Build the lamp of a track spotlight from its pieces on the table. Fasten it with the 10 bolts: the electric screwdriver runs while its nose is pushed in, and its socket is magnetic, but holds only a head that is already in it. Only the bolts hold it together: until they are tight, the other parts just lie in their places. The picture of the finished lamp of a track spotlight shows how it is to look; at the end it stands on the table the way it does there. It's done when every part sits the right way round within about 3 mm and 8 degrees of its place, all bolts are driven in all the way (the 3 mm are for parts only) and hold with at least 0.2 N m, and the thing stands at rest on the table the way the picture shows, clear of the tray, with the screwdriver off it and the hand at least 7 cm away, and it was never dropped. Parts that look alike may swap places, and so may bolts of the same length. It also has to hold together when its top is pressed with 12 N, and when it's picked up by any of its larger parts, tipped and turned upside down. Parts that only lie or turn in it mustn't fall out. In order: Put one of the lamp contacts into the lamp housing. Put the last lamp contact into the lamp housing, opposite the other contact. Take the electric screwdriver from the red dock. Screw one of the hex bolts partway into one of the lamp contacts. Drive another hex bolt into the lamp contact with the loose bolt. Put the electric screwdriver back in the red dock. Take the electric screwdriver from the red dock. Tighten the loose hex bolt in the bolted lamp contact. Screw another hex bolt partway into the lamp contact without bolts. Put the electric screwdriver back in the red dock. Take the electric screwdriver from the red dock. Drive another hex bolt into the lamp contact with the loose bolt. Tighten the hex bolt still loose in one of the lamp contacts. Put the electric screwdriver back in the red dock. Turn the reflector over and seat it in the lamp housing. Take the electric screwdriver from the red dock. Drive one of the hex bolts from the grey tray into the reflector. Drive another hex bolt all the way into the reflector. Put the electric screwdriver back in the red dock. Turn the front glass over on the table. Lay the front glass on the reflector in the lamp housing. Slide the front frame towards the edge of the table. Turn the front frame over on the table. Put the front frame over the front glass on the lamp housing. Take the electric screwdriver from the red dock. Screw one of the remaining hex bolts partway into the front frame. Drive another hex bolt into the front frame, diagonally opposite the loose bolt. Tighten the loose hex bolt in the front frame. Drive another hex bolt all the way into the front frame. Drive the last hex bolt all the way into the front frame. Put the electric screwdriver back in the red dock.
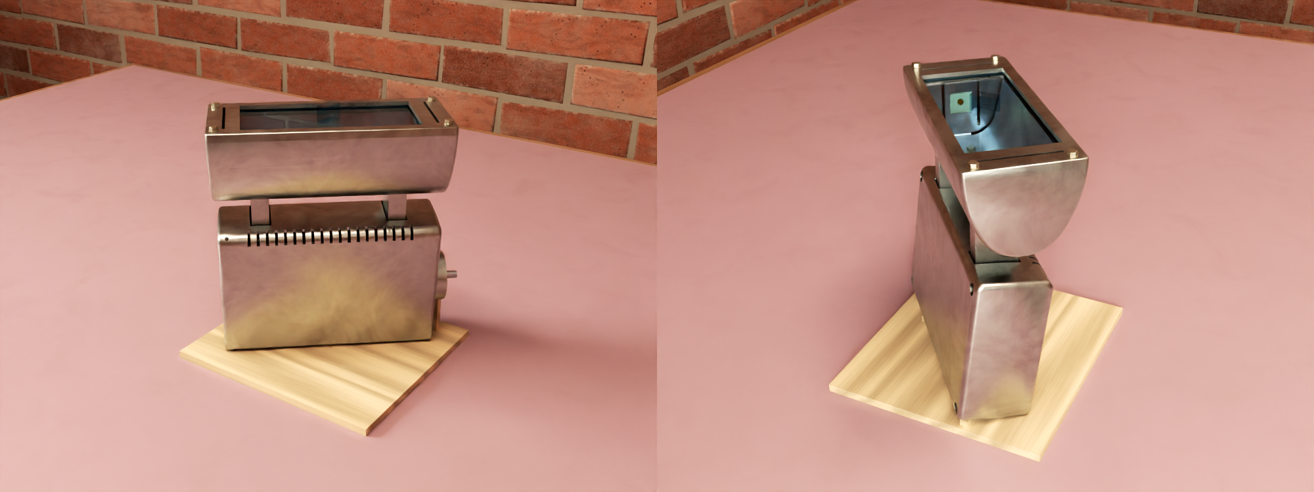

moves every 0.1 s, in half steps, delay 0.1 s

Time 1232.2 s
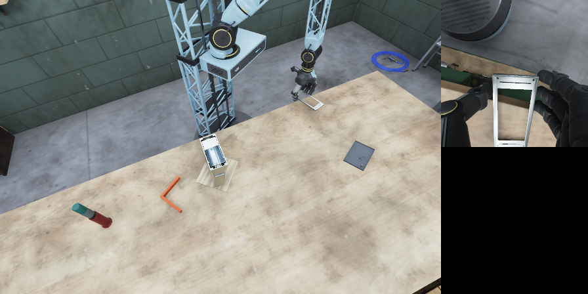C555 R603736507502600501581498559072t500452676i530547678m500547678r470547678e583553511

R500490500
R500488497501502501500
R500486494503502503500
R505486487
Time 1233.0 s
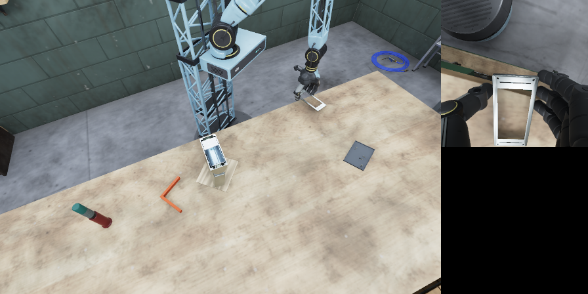C555 R605731501500600503581498558072t500452676i530547678m500547678r470547678e579550510

R511492471
R506494480
R503496492
hold
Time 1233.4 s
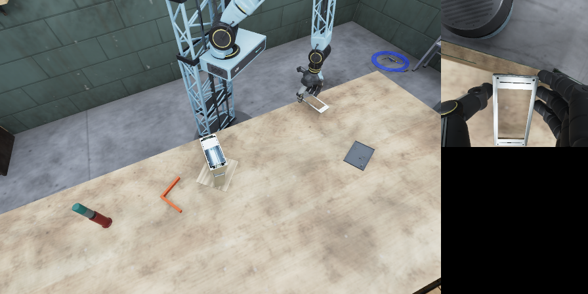C555 R607730496500600503581498558072t500452676i530547678m500547678r470547678e579549508

R500500500
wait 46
Rr500496499
hold
hold
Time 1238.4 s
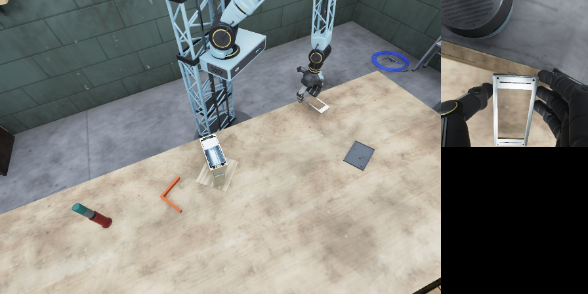C555 R607730496500600503581498558072t500452676i530547678m500547678r470547678e579549508

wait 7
Ri500496499
hold
R499498499t500508499i500495499m500495499r500496500
R499494493501504499500t500511499i500494500m500494499r500495500e497496500
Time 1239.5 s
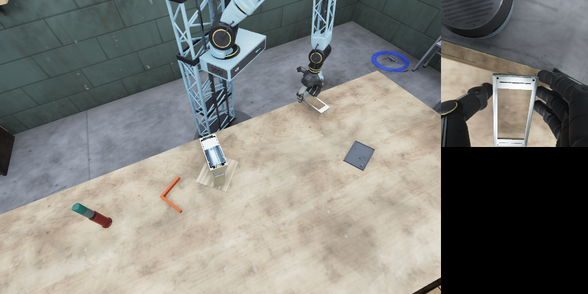C555 R607730496500600503581498558072t500452676i530547678m500547678r470547678e579549508

R496490484501508499500r500494500
R494482470500516500500m500494499
R492474459500522500500
R488464446500530500500i500494499
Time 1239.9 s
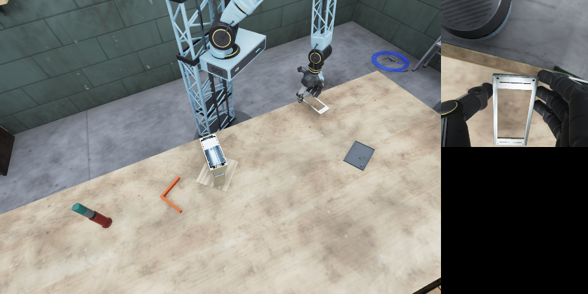C555 R606727492501600503586498551071t500452676i530547678m500547678r470546678e576547507

R483458434501538501500
R480452423501544501500
R478450414499548501500t500512498
R475450411499550501500
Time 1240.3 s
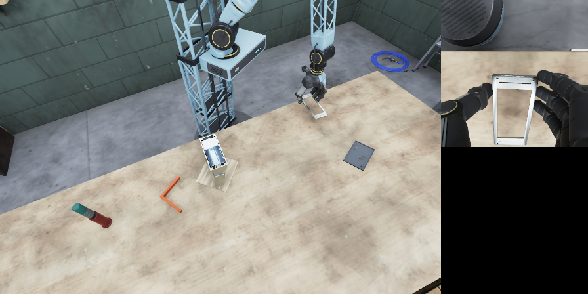C555 R602717477501600504597498523071t500452676i530546678m500547678r470546678e568541504

R471452413501550501500
R466454411501550501500t500511499r500494499
R462454412500550503500
R459456415499548501500
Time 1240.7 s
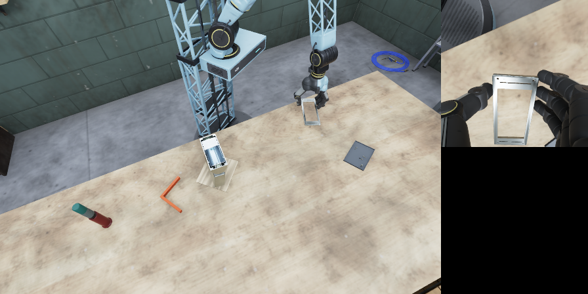C555 R595707458502600504599498485071t500452676i530547678m500547678r470546678e562537501

R456458415499548501500e485492495
R451460415500550503500
R451462418500550503500
R446464419500550503500
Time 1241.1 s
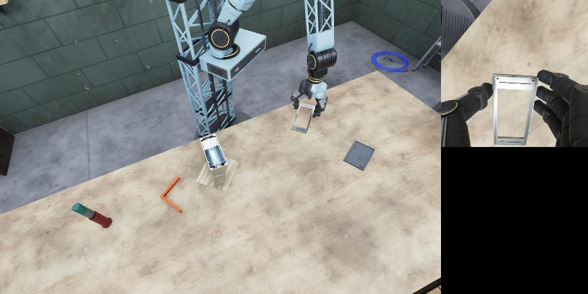C555 R586698439503600504586500450071t500452676i530547678m500547678r470546678e558535498

R442464420500550503500
R440466424499550501500e498502489
R435468427499550501500
R433470428500550503500
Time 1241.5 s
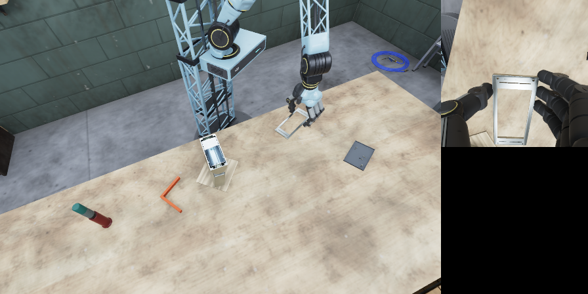C555 R573690422503600503561500421071t500452676i530547678m500547678r470546678e556535495

R430472428500550503500
R427476431498550504500
R423476435498550504500
R422478436500550503500e507514472
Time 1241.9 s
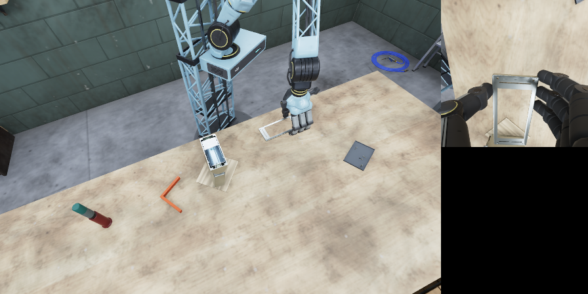C555 R557684407502600502527501404071t500452676i530547678m500547678r470546678e555536489

R419480439500550503500
R416480442500550503500
R413480445500548503500
R410482447498548504500e503520462
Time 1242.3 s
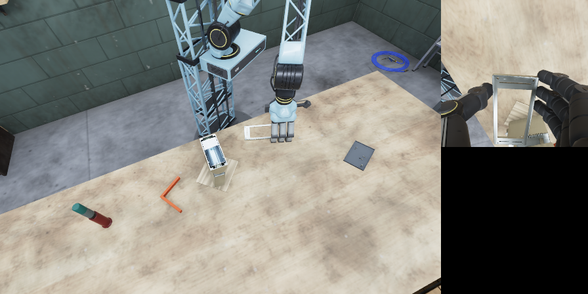C555 R539680394501600502489502401071t500452676i530547678m500547678r470546678e555539481

R408484451498550504500
R407486456498550504500e500524456
R402488457500550503500
R404490461499550501500e496526449
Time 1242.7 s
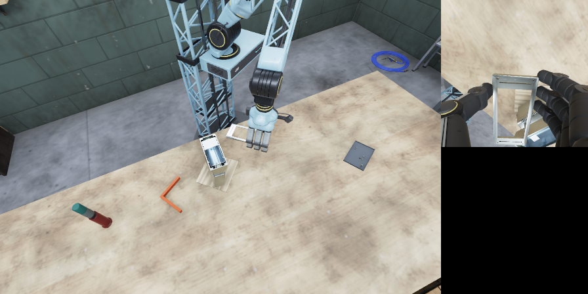C555 R519677384500600501453501412071t500452676i530547678m500547678r470546678e555544471

R404492467498550504500
R402494471498548504500
R402496471498548504500
R403500475498546504500m500494500
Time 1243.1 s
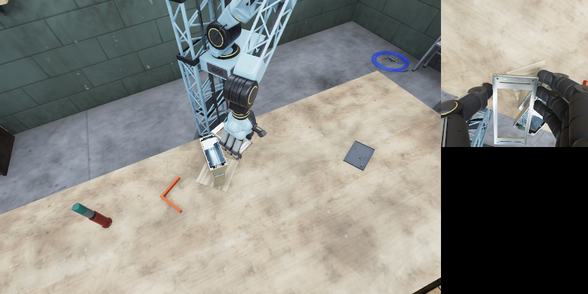C555 R498675376498600501424499435071t500452676i530547678m500547678r470546678e552550459

R417506482500540503500e488534449
R430512486500534503500
R442518488500528503500
R459520491499520501500
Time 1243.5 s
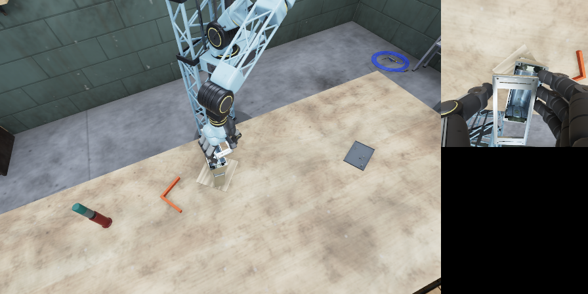C555 R480677372497600502408498460071t500452676i530547678m500546678r470546678e549557449

R475522496499512501500
R489520500
R497518500
R500514500
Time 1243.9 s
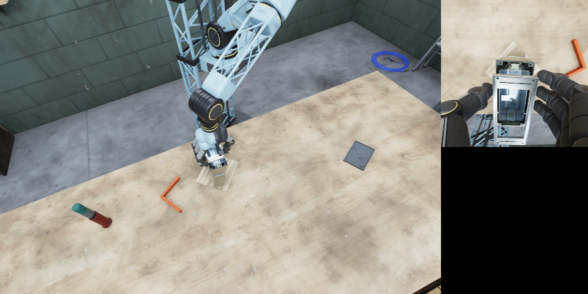C555 R476682371497600502405497468071t500452676i530547678m500546678r470546678e548560445

R500510500
Ri500494500
hold
R499498501500502500500
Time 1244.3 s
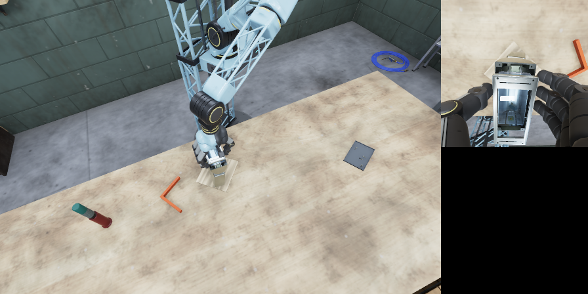C555 R476683371496600502405497468071t500452676i530547678m500546678r470546678e548560445

hold
R500500500
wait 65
R501500499
R503502494499500499500
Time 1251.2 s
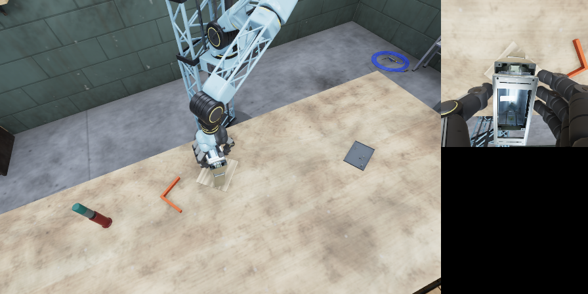C555 R476683371497600502405497468071t500452676i530547678m500546678r470546678e548560444

R503506492497498500500
R502506493497498500500
R504506493
R503504492497500500500
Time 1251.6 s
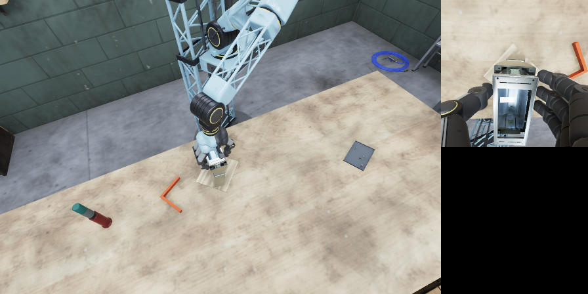C555 R476685370497600500405497468071t500452676i530547678m500546678r470546678e548560444

R502506496e503506497
R501506499499500499500
R500506500
R500506500
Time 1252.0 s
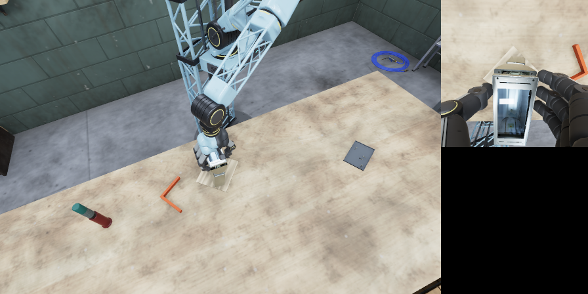C555 R477686369498600499405497468071t500452676i530547678m500546678r470546678e548561443

hold
R501502501
R500500500
R499500499
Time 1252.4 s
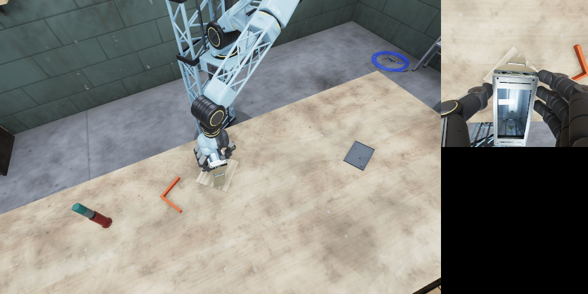C555 R477687369498600499405497468071t500452676i530547678m500546678r470546678e548561443

hold
hold
hold
R500498497
R502498496
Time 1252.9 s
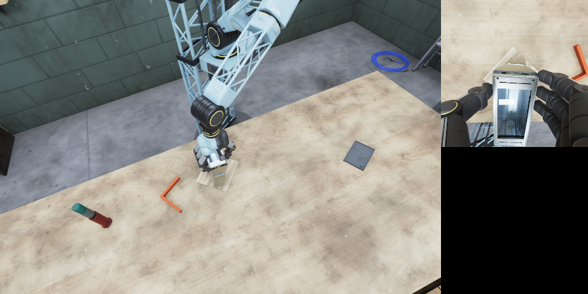C555 R476687368498600499405497468071t500452676i530547678m500546678r470546678e547562443

R502500496
hold
hold
hold
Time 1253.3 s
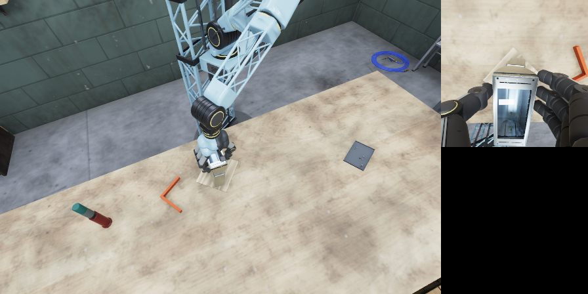C555 R477687368498600499405497468072t500452676i530547678m500547678r470546678e547562443

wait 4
Rt500509499i500495500m500495500r500496500
Rt500504500i500498500m500498500r500498500
Rt500499500i500501500m500501500r500501500
hold
Rt500499500i500501500m500501500r500501500
Rt500499500i500501500m500501500r500501500
Ri500501500m500501500r500501500
Rt500499500i500501500m500501500r500501500
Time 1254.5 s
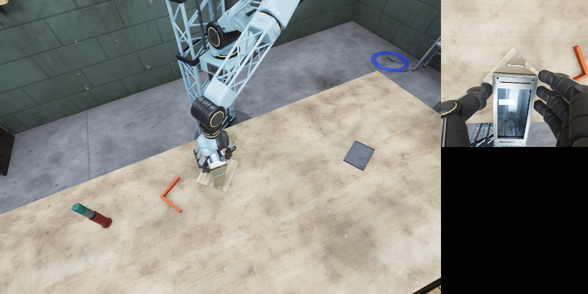C555 R477687368498600499405497468075t500450676i530548678m500548678r470548678e547562443

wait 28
Rt500496500i500503500m500504500r500504500
Rt500493500i500507500m500507500r500508500
Rt500492500i500507500m500507500r500508500
hold
